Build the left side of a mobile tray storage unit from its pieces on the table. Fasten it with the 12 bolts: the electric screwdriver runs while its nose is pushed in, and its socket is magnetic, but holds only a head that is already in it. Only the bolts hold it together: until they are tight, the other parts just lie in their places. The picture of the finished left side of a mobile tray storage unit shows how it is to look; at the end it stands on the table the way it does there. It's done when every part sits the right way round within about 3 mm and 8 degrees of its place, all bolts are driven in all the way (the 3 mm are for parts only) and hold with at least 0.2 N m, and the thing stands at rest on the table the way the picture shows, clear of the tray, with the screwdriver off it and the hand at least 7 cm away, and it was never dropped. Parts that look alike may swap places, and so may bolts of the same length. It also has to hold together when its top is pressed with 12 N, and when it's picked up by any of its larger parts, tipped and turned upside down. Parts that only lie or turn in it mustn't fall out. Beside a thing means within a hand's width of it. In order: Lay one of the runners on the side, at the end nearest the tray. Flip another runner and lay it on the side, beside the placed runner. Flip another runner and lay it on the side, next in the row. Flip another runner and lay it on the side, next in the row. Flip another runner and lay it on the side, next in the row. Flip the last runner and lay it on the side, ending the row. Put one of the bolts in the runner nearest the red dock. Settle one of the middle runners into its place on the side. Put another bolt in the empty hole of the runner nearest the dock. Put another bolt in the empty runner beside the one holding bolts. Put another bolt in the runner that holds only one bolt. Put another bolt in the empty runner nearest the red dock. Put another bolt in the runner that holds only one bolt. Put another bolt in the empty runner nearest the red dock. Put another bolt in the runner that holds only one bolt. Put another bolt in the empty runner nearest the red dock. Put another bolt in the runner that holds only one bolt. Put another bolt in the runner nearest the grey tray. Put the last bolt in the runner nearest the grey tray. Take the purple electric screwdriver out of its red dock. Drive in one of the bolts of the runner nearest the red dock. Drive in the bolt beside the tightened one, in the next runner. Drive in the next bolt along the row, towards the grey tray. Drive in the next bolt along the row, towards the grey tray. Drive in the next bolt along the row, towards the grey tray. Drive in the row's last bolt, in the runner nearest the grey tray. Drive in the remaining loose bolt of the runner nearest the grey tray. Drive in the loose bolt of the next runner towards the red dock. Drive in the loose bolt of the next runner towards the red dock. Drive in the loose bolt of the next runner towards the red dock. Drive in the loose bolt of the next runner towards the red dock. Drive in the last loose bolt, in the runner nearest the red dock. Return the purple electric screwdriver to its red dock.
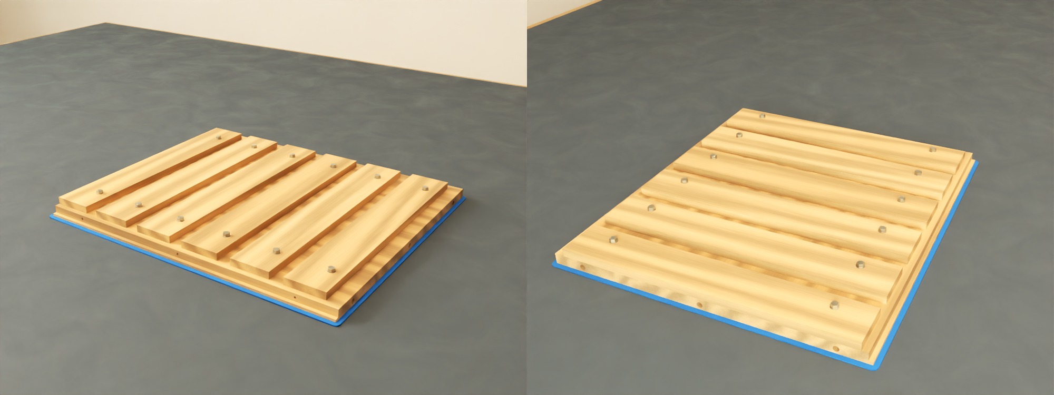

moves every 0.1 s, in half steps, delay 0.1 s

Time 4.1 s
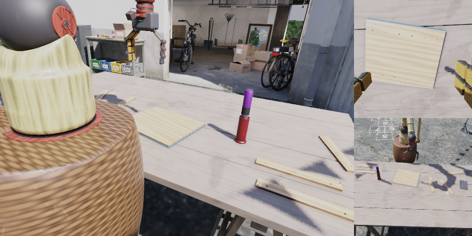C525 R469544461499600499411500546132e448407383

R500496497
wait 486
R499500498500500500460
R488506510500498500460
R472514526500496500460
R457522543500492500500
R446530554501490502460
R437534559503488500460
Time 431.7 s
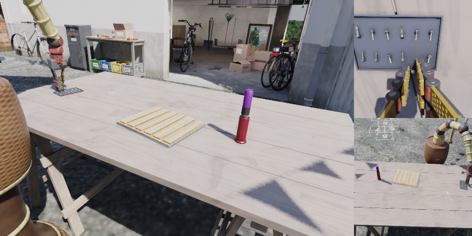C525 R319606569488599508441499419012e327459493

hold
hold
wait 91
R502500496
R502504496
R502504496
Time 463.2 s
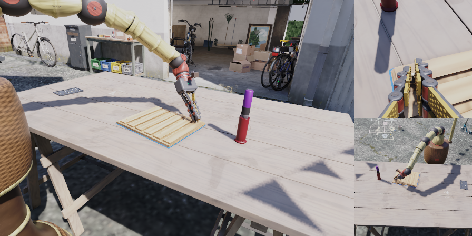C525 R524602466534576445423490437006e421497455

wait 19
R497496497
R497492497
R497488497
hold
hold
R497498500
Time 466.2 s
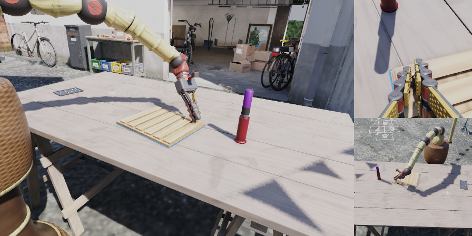C525 R524602465534577446423490437006e421497455

hold
R497498500
hold
R497500500
hold
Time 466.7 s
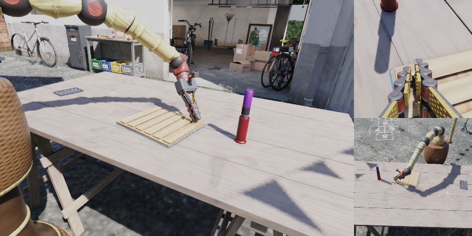C525 R524602466534576445423490438006e421498455

R496496498
hold
hold
hold
hold
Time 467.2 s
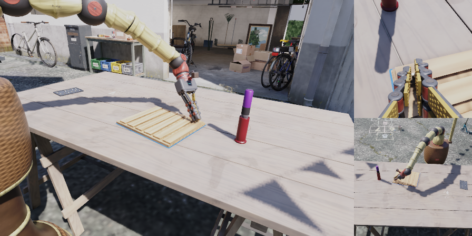C525 R524602466535576446423490437006e421497455

hold
R496494498
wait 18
R496496498
R496498498
R496500498
hold
hold
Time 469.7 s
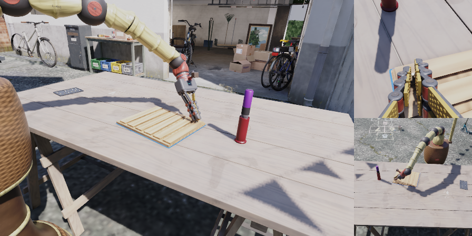C525 R524602466535576445423490438006e421498455

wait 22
R496498498
R494494499
R494488499
R496486498
hold
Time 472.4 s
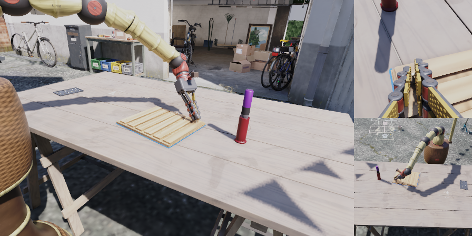C525 R524601466534576446423490437006e421497455

R497494497
hold
R497498497
R496498498
R496500498
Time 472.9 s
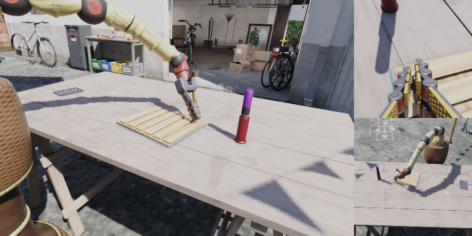C525 R524601466534577446423490438006e421497455

R497498500
R497498500
R498498501
hold
R497498500
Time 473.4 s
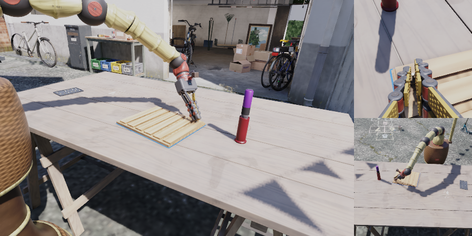C525 R524602466534577446423490438006e421498455

R496498498
R496500498
hold
hold
hold
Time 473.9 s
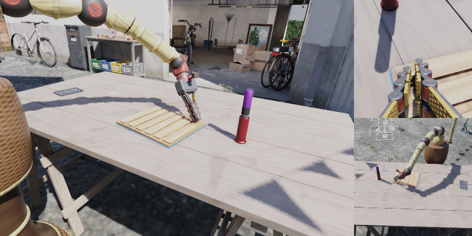C525 R524603466534576445423490438006e421498455

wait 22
R496496498500500500515
R496496498500500500504
hold
hold
hold
hold
hold
hold
hold
hold
hold
hold
hold
hold
hold
hold
hold
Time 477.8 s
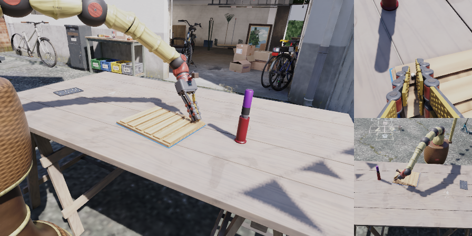C525 R524603466534576445423490438010e421498455

hold
hold
hold
hold
hold
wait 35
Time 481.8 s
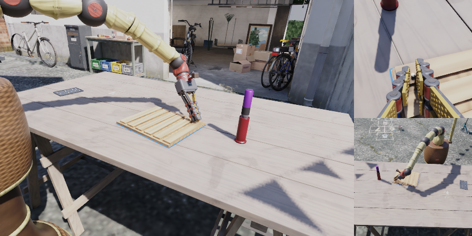C525 R524603466534576445423490438010e421498455

hold
hold
hold
hold
hold
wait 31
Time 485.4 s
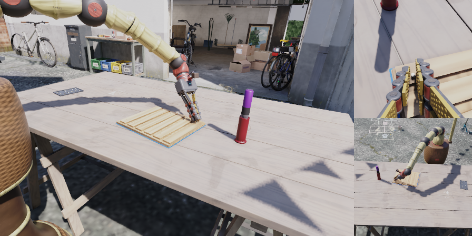C525 R524603466534576445423490438010e421498455

hold
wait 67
R497492497
R496480495
R492466494502500499530
R478458489
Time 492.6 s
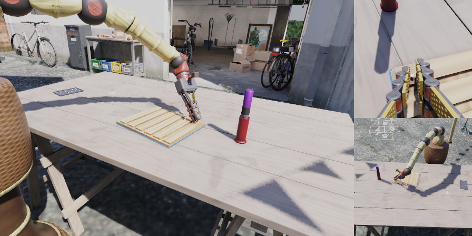C525 R524601466534576445423490437010e421497455

R461462480501504502500
R445470470509522505500
R434480464518540509500
R434492464523552512500
R435500465529558513500
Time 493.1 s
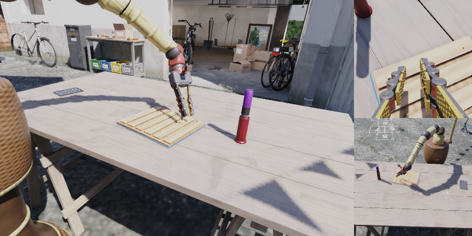C525 R512594459522582447413493452029e419481451

R435502465530560509500
R432500468532560505500
R431498469531560500500
R431498469532560497500
R435500468530560496500
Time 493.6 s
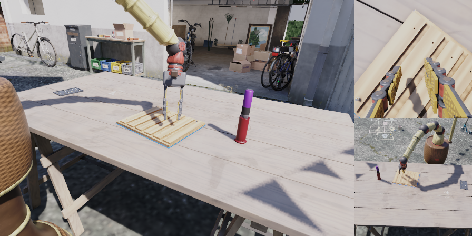C525 R495595451496595468400496502040e420469439

R438500468529560492500
R438502468527560488500
R439504470525556487500
R449512475520542489500
R463520484512528493500
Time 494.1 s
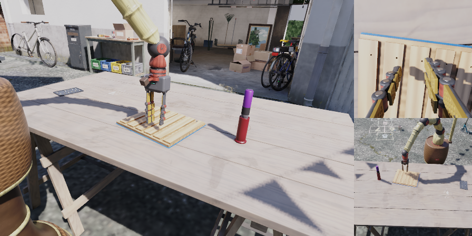C525 R479597443497600496414499551040e413452425

R478524492505514496500
R490522498502506499500
R494512499
hold
hold
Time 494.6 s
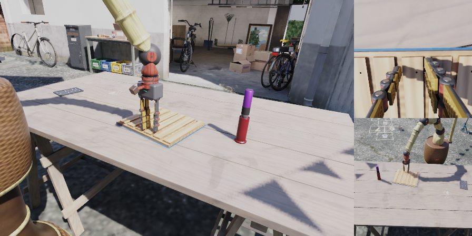C525 R475603441499600499419500559040e412452423

hold
hold
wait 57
R499498498
R499502498
R499504498
